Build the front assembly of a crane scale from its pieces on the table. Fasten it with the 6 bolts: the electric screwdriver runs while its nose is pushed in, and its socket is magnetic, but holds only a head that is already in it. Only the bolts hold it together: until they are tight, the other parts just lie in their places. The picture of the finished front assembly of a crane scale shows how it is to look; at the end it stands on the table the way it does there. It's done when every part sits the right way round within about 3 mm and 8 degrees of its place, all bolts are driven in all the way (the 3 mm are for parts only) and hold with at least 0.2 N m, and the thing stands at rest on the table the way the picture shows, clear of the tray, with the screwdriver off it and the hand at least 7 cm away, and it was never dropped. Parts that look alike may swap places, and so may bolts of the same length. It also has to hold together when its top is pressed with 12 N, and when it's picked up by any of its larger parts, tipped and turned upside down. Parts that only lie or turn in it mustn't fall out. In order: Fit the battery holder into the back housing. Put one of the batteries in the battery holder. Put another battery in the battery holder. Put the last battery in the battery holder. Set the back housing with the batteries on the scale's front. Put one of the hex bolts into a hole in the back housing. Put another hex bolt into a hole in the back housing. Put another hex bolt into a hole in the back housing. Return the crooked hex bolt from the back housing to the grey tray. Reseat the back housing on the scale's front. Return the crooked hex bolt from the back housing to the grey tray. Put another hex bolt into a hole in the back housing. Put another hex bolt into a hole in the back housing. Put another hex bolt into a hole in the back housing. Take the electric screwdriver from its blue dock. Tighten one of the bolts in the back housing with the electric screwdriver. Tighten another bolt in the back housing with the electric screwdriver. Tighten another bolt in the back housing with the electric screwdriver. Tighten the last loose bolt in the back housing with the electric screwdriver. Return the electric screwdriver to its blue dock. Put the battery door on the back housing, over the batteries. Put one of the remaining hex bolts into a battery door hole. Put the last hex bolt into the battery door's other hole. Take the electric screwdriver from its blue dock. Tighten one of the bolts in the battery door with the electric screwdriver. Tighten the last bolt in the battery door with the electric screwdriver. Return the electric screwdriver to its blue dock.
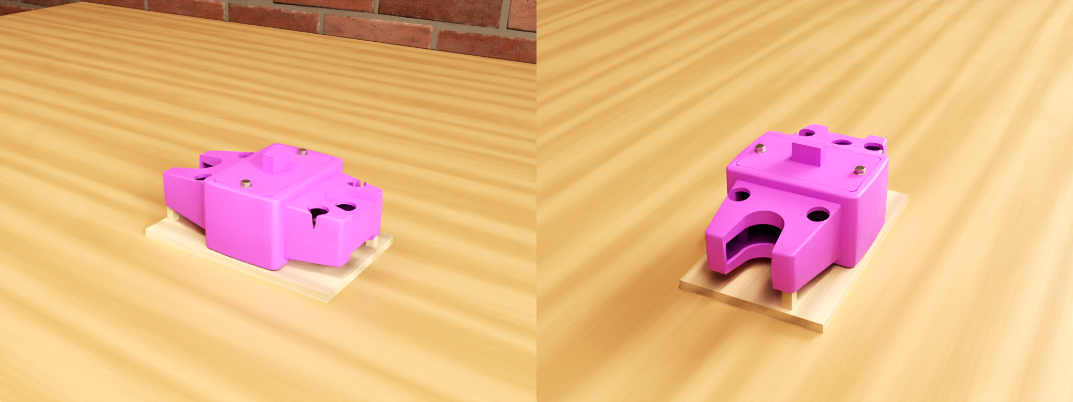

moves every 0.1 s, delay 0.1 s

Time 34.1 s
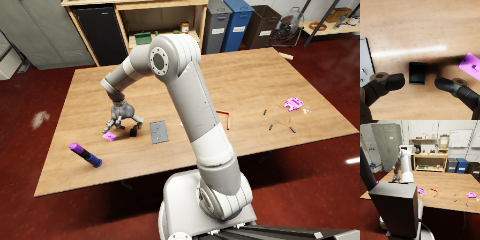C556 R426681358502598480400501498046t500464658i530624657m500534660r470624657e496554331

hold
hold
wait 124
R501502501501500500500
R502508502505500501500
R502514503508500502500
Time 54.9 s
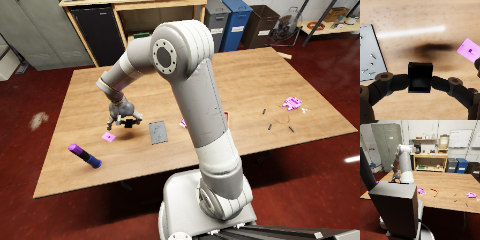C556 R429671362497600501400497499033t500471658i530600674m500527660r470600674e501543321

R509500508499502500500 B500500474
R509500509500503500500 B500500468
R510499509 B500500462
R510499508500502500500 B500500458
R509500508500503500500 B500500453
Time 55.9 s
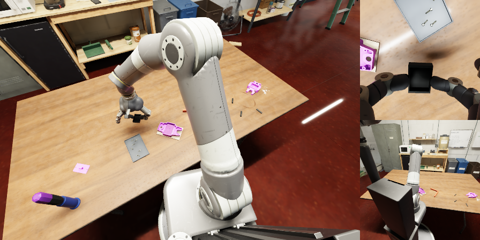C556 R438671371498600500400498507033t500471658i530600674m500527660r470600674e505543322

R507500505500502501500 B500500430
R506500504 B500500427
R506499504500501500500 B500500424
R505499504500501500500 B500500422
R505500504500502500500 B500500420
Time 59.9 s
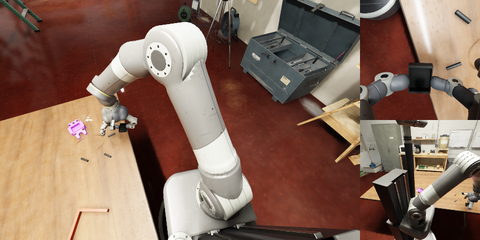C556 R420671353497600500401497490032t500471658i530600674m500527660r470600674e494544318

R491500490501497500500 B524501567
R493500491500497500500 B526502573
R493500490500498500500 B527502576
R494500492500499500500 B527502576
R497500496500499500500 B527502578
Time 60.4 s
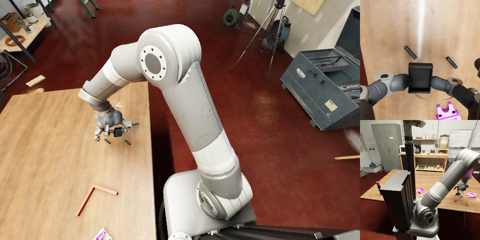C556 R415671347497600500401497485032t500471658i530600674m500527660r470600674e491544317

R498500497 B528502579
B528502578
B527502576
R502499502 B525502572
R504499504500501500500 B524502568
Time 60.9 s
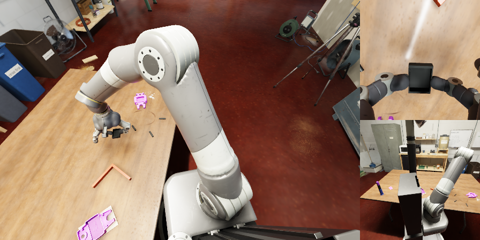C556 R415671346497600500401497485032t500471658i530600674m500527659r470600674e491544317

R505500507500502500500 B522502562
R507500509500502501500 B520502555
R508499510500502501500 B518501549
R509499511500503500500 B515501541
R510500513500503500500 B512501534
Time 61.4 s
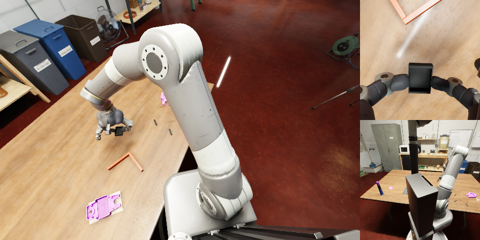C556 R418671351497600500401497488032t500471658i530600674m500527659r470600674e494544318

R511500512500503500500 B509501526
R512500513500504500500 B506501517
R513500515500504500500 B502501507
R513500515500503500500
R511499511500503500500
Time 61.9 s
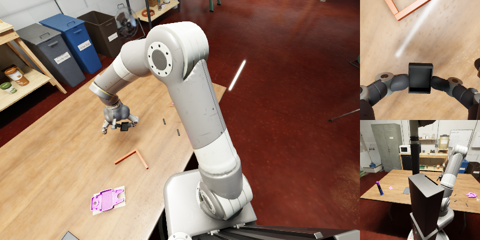C556 R425671358497600501400497495032t500471658i530600674m500527659r470600674e499543319

R507499506
R503500503
R501500501
hold
hold
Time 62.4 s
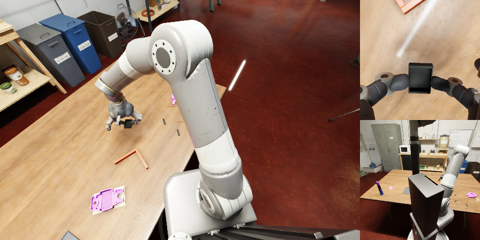C556 R427671361497600501400497497032t500471658i530600674m500527659r470600674e499543320

hold
R501500500
R500500500 B500500500
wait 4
R504500504500503500500
R510500510499507500500
R518499518499513501500
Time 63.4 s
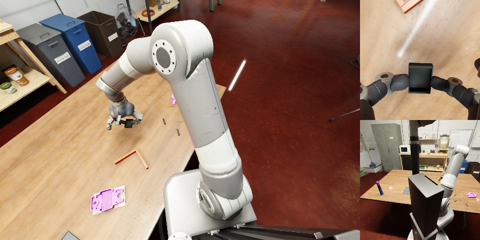C556 R428671362497600501400497501032t500471658i530600674m500527659r470600674e500543320

R525499526499519501500
R530500530499523502500
R532500533498525502500
R533500534498525502500
R534500535499525501500
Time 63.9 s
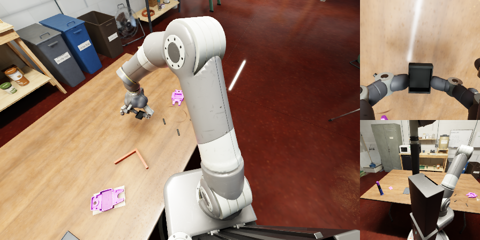C556 R446671380494600499411495545032t500471658i530600674m500526659r470600674e507543324

R534499535499525501500
R535499535500525502500
R535499535500525502500
R533498536500525502500
R532498536500525502500
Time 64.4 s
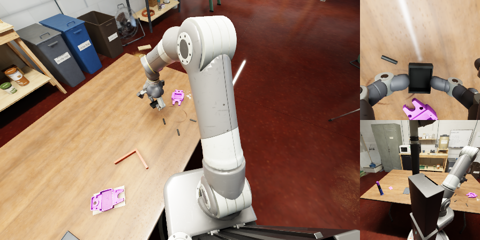C556 R463671398491600502439494579032t500471658i530600674m500526659r470600674e512544327

R532499536501525502500m500496499
R532499535501525502500
R532499534501525502500
R532501533501525502500m500495499
R532501533502525502500
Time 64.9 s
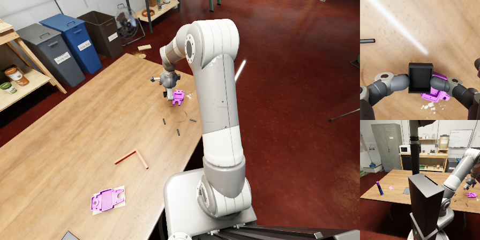C556 R483670420489599507489492599032t500471658i530600674m500526660r470600674e517548334

R530509531502522501500t500503499
R527521527501517501500t500504499
R521530520501510501500m500495498
R514530513501504500500
R507523507
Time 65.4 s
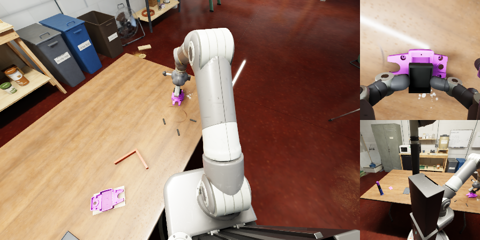C556 R496682433490599511517491598030t500472658i530600674m500525660r470600674e518558343

R503516503501500500500
R501508502
hold
hold
hold
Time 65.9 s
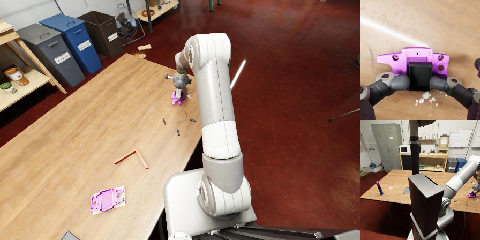C556 R497686434490599512517490598030t500472658i530600674m500525660r470600674e519560345

hold
hold
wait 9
Rm500496499
hold
Rt500503499
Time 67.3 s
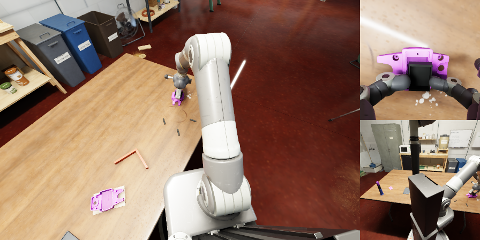C556 R497686434490599512517490598029t500473658i530600674m500525660r470600674e519560345

Rm500495498
hold
hold
Rt500504498
hold
hold
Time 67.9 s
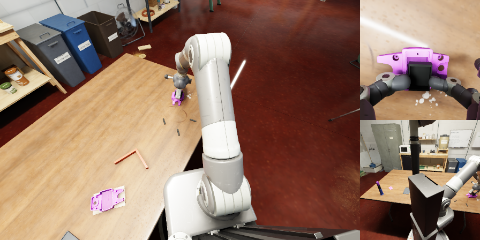C556 R497686434490599512517490598028t500473658i530600674m500524660r470600674e519560345

hold
Rt500503499
hold
hold
hold
Rm500495498
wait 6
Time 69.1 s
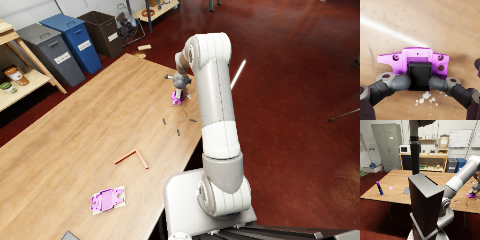C556 R497686434490599512517490598027t500473658i530600674m500524660r470600674e519560345

hold
hold
hold
Rt500503499m500498499
Rm500498500
hold
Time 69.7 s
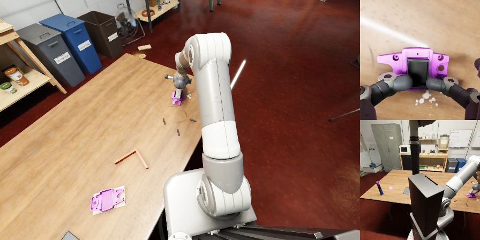C556 R497686434490599512517490598019t500477657i530600674m500519658r470600674e519560345

Rt500502500m500498500
Rt500502500m500498500
R498501500498499501500t500502500m500498500
R500500500500500500500t500503500m500498500
Rm500498500
hold
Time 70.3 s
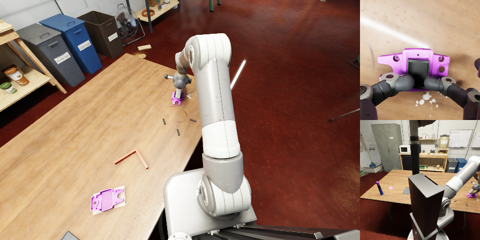C556 R497687434490599511517490598014t500479657i530600674m500516658r470600674e519561345

hold
hold
Rt500498501i500517489m500505502r500518489
hold
Rt500498501i500516489r500516489
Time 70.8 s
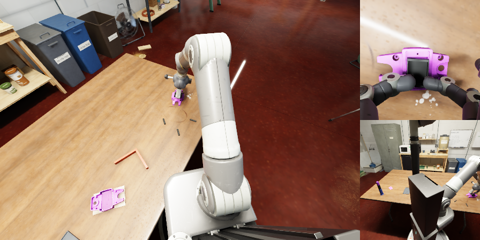C556 R497686434490599512517490598012t500481657i530604671m500516658r470604671e519560345

Rt500498500i500510492r500512491
Rt500490501i500507494m500509501
Rt500486500i500505496m500513500
Rm500511500
Rt500493500i500502499
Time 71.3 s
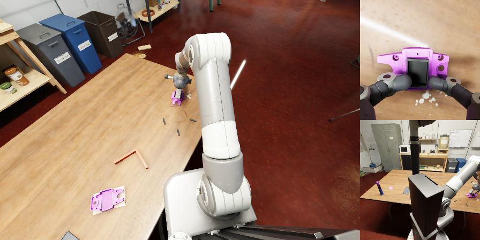C556 R497686434490599512517490598031t500472658i530623658m500527660r470625657e519560345

hold
hold
R500493500499500499500
R500485501498500499500
R498481501495500497500
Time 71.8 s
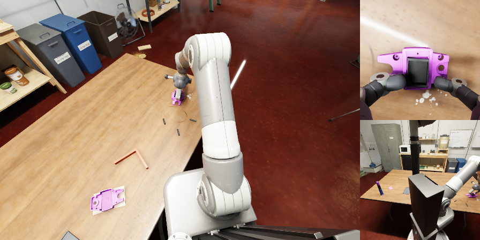C556 R497685434491599511517490598044t500465658i530625657m500532660r470625657e518560345

R496481501492500493500
R495485502492501493500
R496490502494501495500
R499495501497500497500
hold
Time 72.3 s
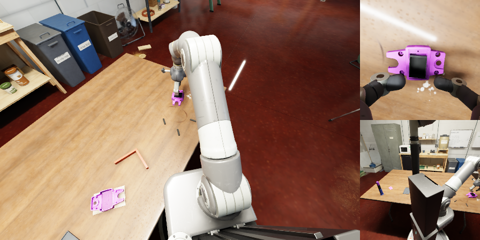C556 R496676434500600500518500598044t500465658i530625657m500533660r470625657e512563346

hold
hold
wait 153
Rt500499500m500502500
R500505500
R500513499501501500500
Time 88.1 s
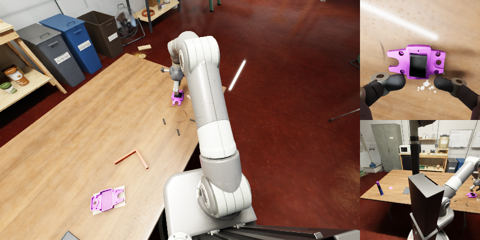C556 R496676434501600500517500598045t500465658i530625657m500533660r470625657e512564347

R500518498t500499500
R500519498502501500500
R500517498
R500513499
R500510500501500500500
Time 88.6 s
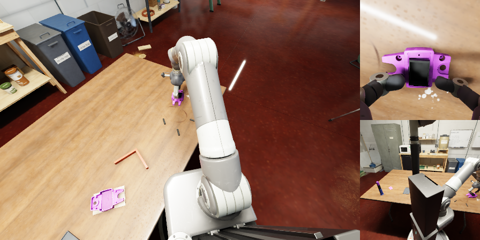C556 R496685434501600502519498598047t500464658i530625657m500534660r470625657e511566348

R500508499
R500507499
R501506500
R501504500
hold
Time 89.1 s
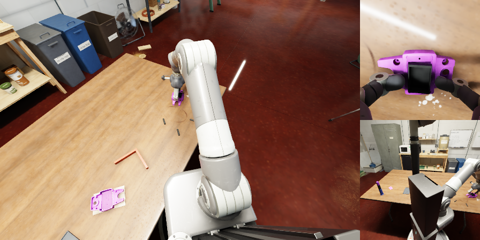C556 R496690433501600502519497598047t500464658i530625657m500534660r470625657e511567349

hold
R500500500
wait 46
R500501500
hold
hold
hold
hold
hold
hold
hold
hold
hold
hold
hold
hold
hold
hold
hold
hold
hold
Rm500499500
Rt500508500m500491500
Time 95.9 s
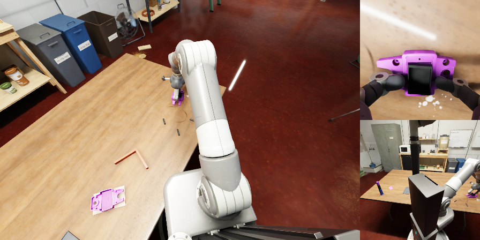C556 R496690433501600503519497598047t500464658i530625657m500534660r470625657e511567349

Rt500511500m500488500
Rt500510500m500488500
Rt500501499i500499500m500499499
Rt500501498i500497503m500497497r500497503
Rt500502498i500493506r500493506
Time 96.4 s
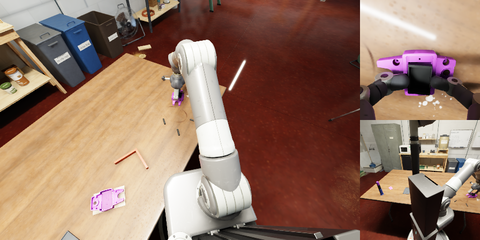C556 R496690433501600503519497598032t500470658i530624658m500526660r470624657e511567349

Rt500503499i500493506m500496499r500492507
Ri500491507r500492506
Rt500503499i500495504r500492506
Ri500498502m500496499
Rt500504499r500493505
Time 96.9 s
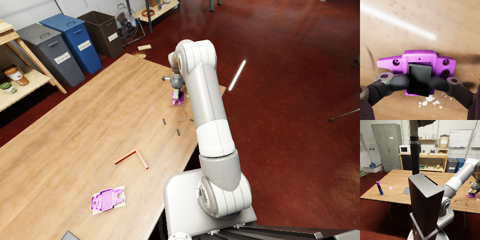C556 R496690434501600502519497598031t500471658i530611668m500525659r470612667e511567349

hold
Ri500499500
Ri500498501
Ri500497502
R500497500502499503500i500495503
R500492500506497507500
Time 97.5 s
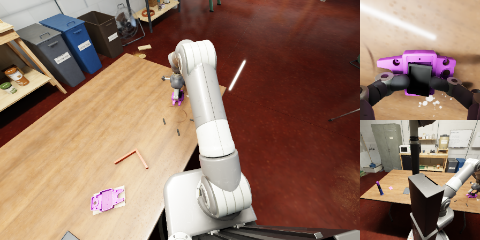C556 R496690433500600503519497598031t500471658i530609669m500525659r470607671e512566348

R501489501507496507500
R501491501506497506500i500497501
R499496500503498504500i500497501
R500498500i500497502
Ri500497501
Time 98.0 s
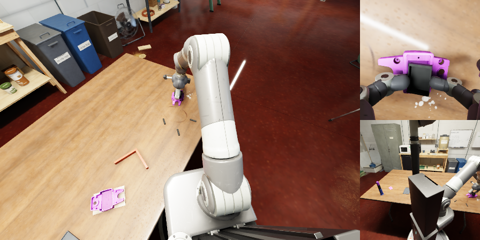C556 R495686434490599511514490599031t500471658i530602673m500525660r470607671e518561346

hold
hold
Rm500496499
hold
hold
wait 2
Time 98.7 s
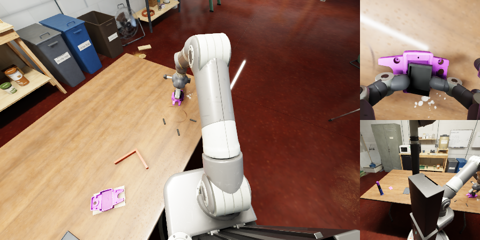C556 R496686434490599511514490599031t500472658i530599673m500526660r470607671e519561346

Rt500503498
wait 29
Rm500496499
hold
R500501500499500500500
R500504500496500501500
R500507500494500501500
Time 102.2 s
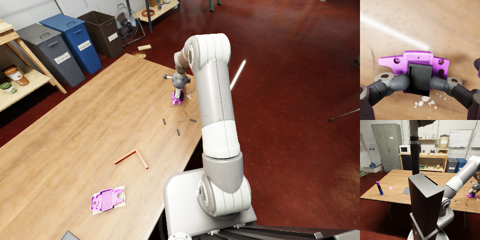C556 R496687434489599509514493599031t500472658i530600673m500526660r470607671e519562347

R501507500
R500505500
R501502499
R502501498
R502500498t500504498
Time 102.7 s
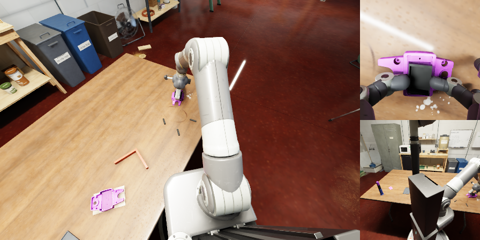C556 R496689434489599506514496599030t500472658i530600673m500525660r470607671e519564348

R501500499499500499500
R500501500496500497500m500495499
R499502500494500495500t500503499
R498502501494500493500
R498502501496500493500
